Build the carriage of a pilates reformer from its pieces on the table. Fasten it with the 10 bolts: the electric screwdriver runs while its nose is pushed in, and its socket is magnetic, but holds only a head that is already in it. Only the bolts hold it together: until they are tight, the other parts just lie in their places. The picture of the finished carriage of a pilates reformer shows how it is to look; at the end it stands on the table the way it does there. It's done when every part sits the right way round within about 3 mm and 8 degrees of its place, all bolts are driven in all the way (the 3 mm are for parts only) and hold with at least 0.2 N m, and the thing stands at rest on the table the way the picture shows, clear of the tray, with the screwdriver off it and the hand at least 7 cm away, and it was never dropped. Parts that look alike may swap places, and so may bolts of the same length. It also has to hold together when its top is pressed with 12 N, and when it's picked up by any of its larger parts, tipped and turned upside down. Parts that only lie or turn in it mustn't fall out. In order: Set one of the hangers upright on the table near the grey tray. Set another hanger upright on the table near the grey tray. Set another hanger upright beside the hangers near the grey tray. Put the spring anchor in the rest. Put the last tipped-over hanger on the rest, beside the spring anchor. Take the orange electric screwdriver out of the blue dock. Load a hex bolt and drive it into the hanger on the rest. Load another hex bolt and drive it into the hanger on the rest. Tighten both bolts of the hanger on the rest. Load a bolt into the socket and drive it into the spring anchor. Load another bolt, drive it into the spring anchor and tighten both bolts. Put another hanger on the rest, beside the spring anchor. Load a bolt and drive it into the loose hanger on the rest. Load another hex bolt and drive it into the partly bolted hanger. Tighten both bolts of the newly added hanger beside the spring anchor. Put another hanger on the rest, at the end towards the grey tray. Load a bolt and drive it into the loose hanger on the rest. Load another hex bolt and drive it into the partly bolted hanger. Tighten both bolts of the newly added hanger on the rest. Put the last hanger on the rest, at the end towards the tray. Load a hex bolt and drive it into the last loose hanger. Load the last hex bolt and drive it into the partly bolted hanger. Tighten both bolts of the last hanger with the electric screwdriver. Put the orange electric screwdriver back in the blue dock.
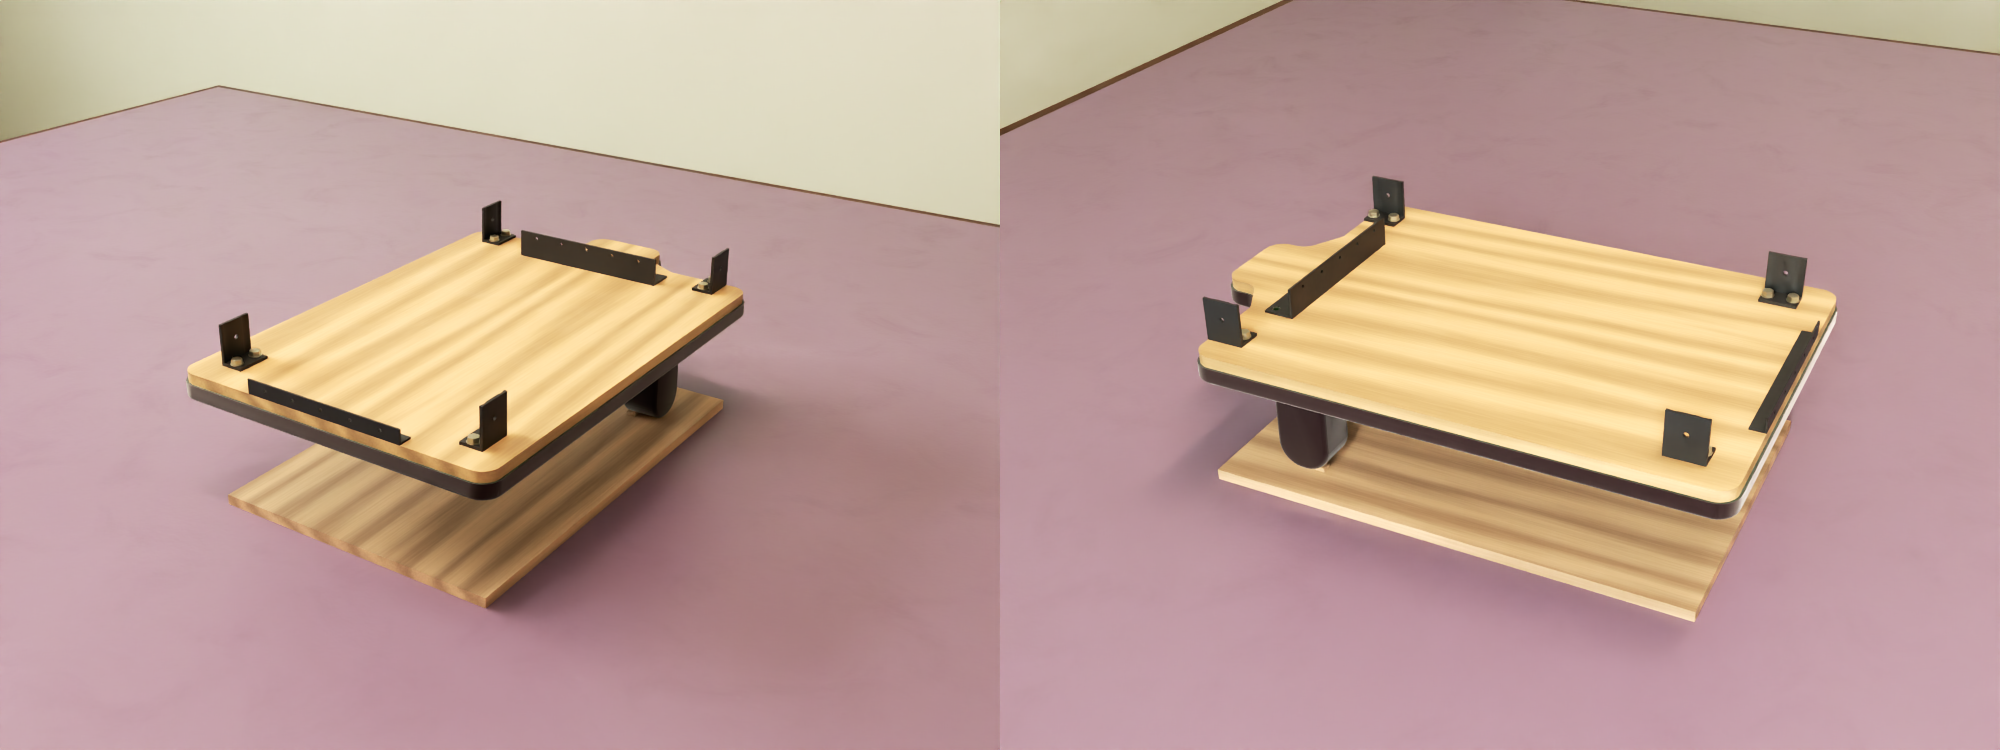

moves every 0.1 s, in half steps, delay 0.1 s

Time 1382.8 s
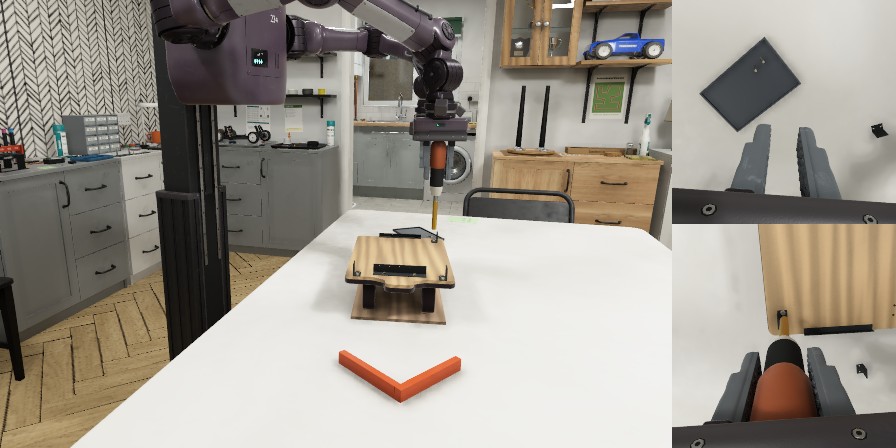C514 R555540513500600499401500511034e490443485 L562544587500600500460500409020e529454649

R480486506
R482490504
hold
R494496500
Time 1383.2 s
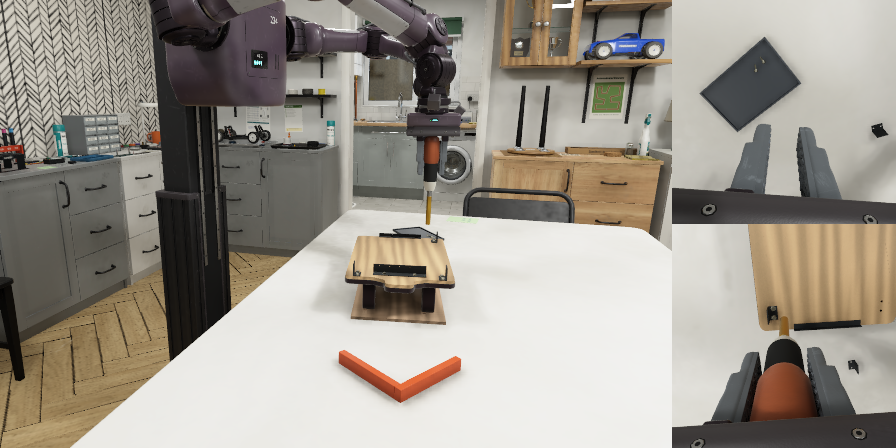C514 R552538514500600499401500511034e489441483 L562544587500600500460500409020e529454649

hold
hold
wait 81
R496494498 L496498498
R492488496 L492496494500504500500e504490492
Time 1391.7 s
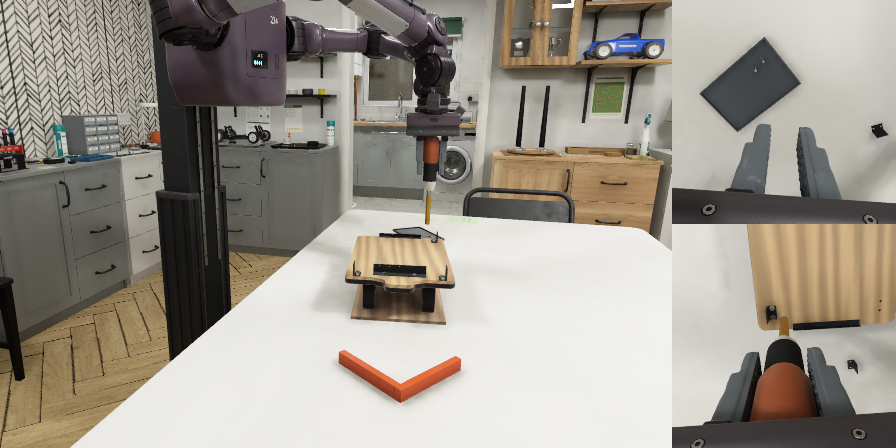C514 R552538515500600499401500511034e489441483 L562544587500600500460500409020e529454649

R488480490 L484494488500510500530
R482470480 L474494480500516500500e508482484
R475462468 L466498475500522500500
R465462459 L457506467500528498500e514490476
